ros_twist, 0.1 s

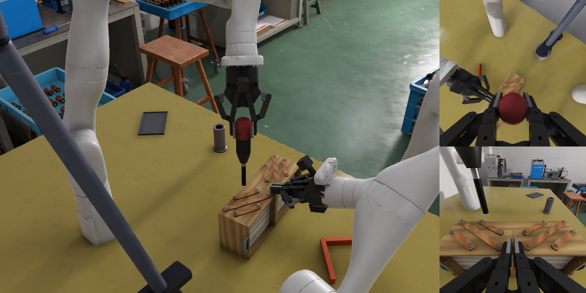R 388 -32 143, -13 92 -36, 99 14 0, 3. L 324 36 339, -37 -33 -87, -67 74 0, 35. Camera -348 -544 945, 57 56 -60, 68 -73 -4

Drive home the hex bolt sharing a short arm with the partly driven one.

right_twist: {linear: {x: 0.000, y: 0.000, z: 0.000}, angular: {x: 0.00, y: 0.00, z: 0.00}}
right_gripper: {position: 0.007}
left_twist: {linear: {x: 0.087, y: -0.045, z: 0.013}, angular: {x: 0.00, y: 0.00, z: 0.00}}
left_gripper: {position: 0.021}
